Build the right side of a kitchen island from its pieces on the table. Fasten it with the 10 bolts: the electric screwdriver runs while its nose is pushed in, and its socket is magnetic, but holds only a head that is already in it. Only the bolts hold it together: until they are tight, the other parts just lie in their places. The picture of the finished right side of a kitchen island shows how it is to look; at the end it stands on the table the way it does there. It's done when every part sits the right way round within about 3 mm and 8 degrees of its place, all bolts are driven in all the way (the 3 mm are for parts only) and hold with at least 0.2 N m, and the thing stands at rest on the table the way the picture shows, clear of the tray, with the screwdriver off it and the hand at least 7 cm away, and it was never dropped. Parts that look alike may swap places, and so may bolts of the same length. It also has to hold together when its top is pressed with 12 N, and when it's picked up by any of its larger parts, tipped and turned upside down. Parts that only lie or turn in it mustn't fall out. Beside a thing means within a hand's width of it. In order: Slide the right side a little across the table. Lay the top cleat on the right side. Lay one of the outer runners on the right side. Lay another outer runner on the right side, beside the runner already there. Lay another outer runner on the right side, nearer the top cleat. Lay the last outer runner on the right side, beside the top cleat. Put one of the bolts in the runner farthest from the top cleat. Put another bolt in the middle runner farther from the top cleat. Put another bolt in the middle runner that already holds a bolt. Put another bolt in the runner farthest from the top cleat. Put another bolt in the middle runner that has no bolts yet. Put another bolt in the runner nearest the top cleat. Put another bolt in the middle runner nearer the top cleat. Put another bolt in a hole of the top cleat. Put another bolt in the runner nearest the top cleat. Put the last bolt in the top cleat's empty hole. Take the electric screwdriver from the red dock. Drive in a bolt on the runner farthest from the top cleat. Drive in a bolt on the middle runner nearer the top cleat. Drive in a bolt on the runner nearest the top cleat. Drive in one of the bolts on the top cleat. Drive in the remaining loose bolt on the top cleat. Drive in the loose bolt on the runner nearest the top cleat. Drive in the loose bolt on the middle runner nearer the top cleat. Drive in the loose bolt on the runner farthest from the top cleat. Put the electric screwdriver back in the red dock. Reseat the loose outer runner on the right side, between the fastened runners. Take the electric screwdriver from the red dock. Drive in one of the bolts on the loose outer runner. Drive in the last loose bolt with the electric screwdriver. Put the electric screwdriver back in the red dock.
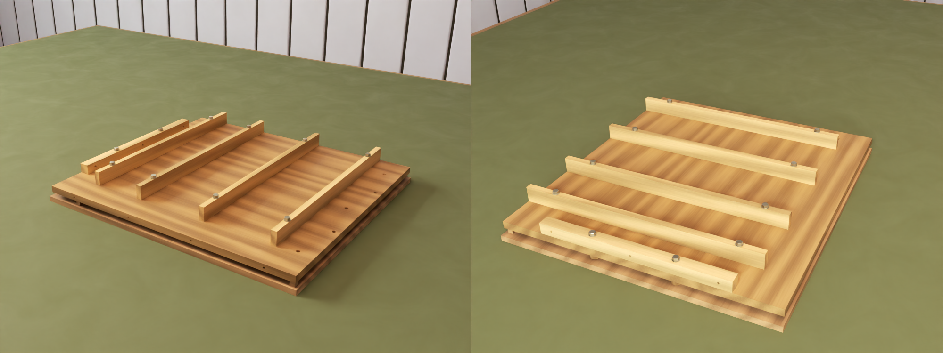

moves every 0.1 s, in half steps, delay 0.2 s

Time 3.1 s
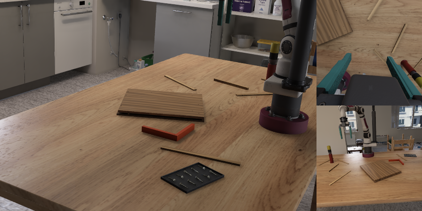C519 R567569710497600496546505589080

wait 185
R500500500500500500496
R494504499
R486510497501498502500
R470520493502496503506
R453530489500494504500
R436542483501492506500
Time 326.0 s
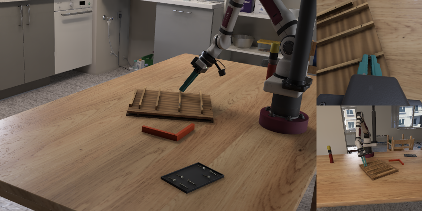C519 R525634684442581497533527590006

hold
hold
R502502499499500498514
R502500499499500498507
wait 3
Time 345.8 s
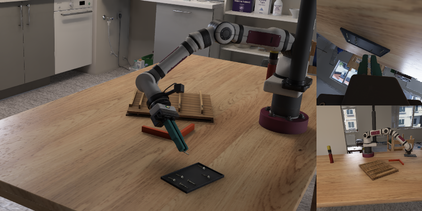C519 R521630533537554424564545563006

R431480585490514541500
R435482589493514542500
R442484592496514540500
R448486598501514539500
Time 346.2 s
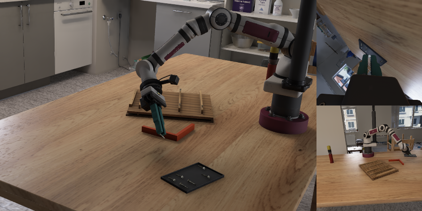C519 R504626549513552416552569551006

R454488601505514539500
R461488604507514538500
R468490607510514536500
R474492610514514534500
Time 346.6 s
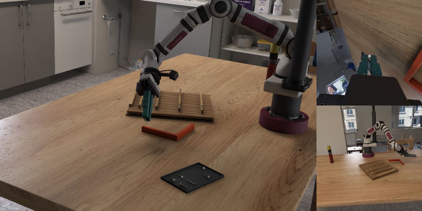C519 R492623570489553416536581546006

R480492611517514532500
R489494611519514531500
R497496610522514528500
R504496613525514525500
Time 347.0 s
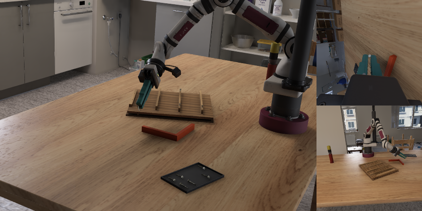C519 R486621594467555423520584551006

R513498612525512522500
R519500611529512520500
R525502609529512517500
R533504607532512513500
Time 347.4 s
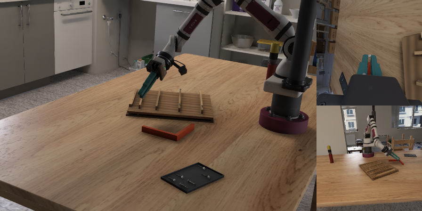C519 R486620618450559436510577563006

R541504604532510511500
R549504602533510508500
R557504596533510503500
R566506591532508502500
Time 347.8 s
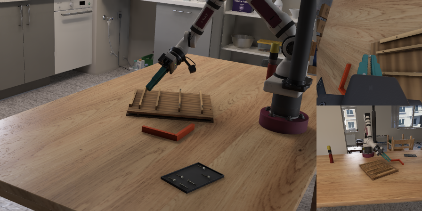C519 R493620641439565455508562578006

R573508587532506499500
R577510579532506494500
R583510573531506493500
R591510566530506488500
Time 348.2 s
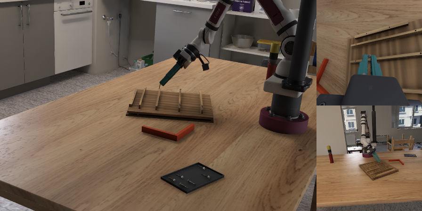C519 R507621661435571474512544589006

R592510558529506487500
R595510551525504484500
R594512541523502484500
R586516529520502483500
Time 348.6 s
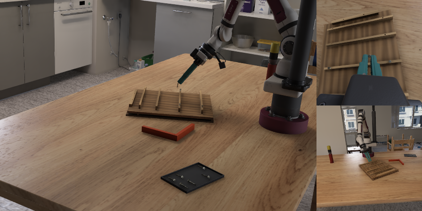C519 R526623675440579492518523596006

R570518518514500484500
R551518511509500488500
R531516504505500492500
R513512502
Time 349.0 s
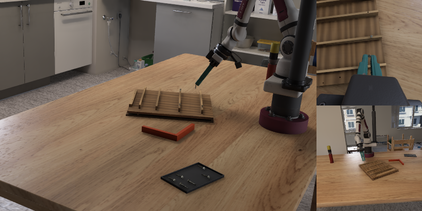C519 R543626682448585502520510598006

R503508501502500499500
hold
hold
R500500500
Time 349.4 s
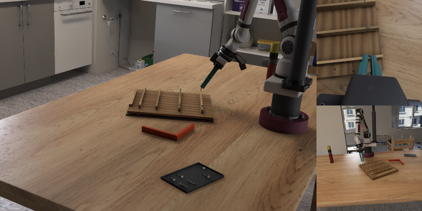C519 R546628682450586504520507598006

hold
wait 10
R500506500
R500512500
R500510500
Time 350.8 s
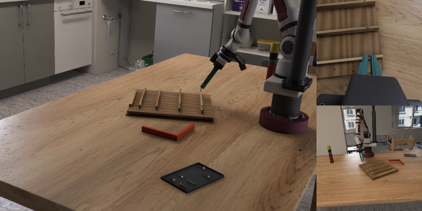C519 R546629682450586504520507598006

hold
hold
hold
hold
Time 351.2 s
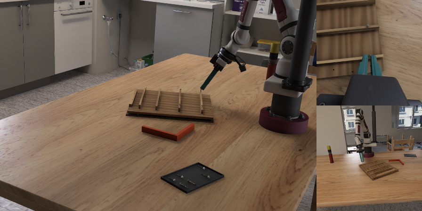C519 R546630682449586504520507598006

hold
R500502500
R500498500
R501494502
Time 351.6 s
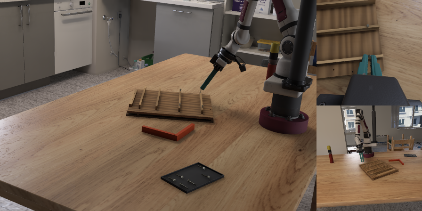C519 R546630682449586504520507598006

R500494504
R500498504
hold
R501500502
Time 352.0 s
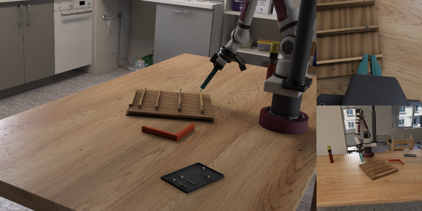C519 R546629683450586504520507598006

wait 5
R498500501
hold
hold
hold
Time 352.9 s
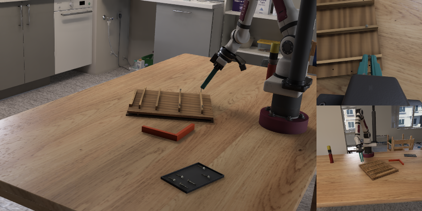C519 R546629683450586504520507598006

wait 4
R500502500
R500506500
R500508500
hold
R500502500
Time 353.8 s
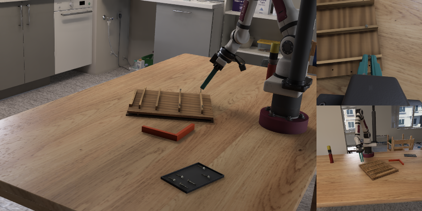C519 R546630683450586504520507598006

hold
hold
hold
hold
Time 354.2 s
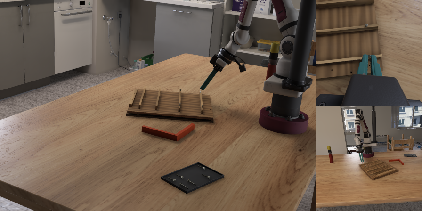C519 R546630683450586504520507598006

hold
hold
R500504500
R500506500
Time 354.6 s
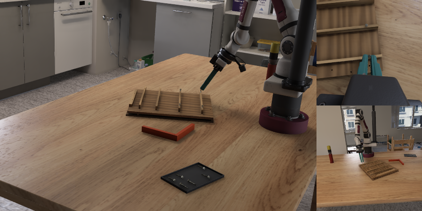C519 R546630683450586504520507598006

R500508500
R500510500
R500510500
R500508500
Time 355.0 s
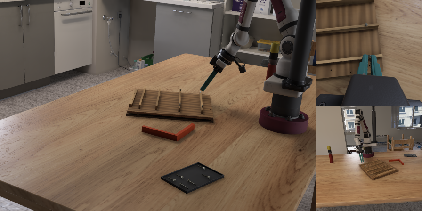C519 R546632683450586504520507598006

R500506500
hold
hold
hold
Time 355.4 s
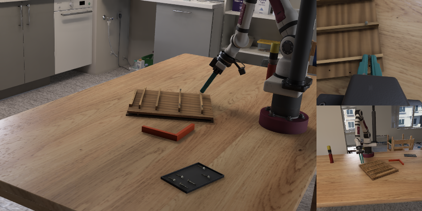C519 R546633683450586504520507598006

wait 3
R500504500
R500506500
hold
hold
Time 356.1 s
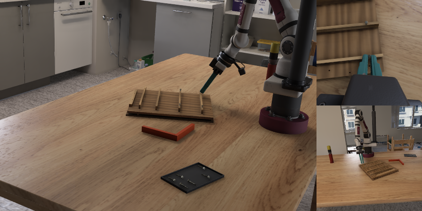C519 R546634683450586504520507598006

hold
hold
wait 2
R500502500499500498515
R500500500499500498507
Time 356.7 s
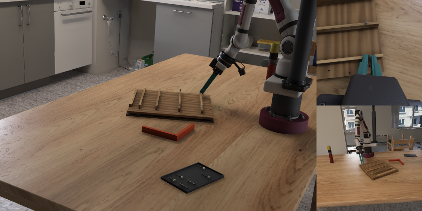C519 R546634683450586504520507598006

R500500500500500500500
hold
hold
hold
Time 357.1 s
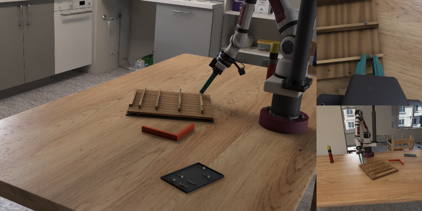C519 R546634683450586504520507598013

hold
hold
hold
hold
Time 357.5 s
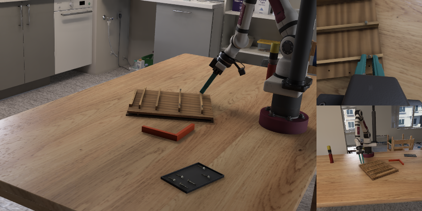C519 R546634683450586504520507598013

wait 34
R502498499
R502494499
R504488500
R504484500
R499482498498500501500
R489482497497502502500
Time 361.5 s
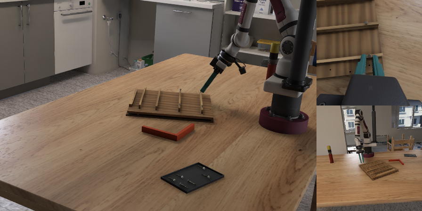C519 R547632683450586504520507598013

R466482495493504507500
R443484491489504512500
R419488484483504515500
R403492476479506515500
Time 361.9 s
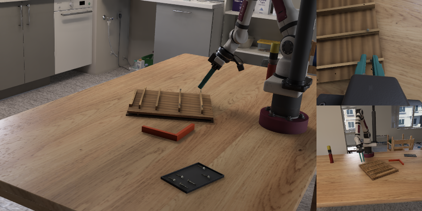C519 R540628682446584501522513597013

R395492464475506516500
R393490453472504515500
R396490442471502513500
R401490435470502512500
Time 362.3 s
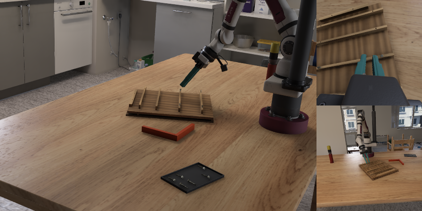C519 R519626674438578490524531592013

R406492429469502510500
R412494423466500507500
R420494416465498505500
R426494412465498501500
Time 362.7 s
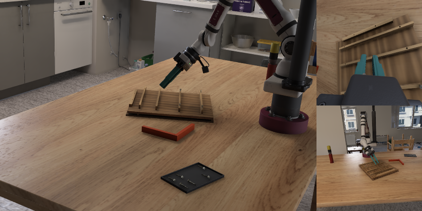C519 R499625659434571474523551583013

R432492406466498498500
R437492402466498495500
R444494398465496493500
R451496394466496491500
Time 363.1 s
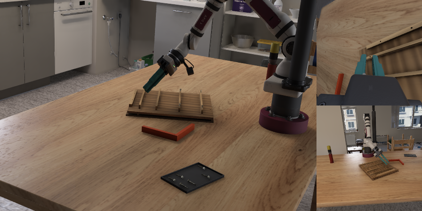C519 R485624639436564457523569569013

R460498390468494487500
R467498386469494484500
R475500384470494481500
R481500382471494480500
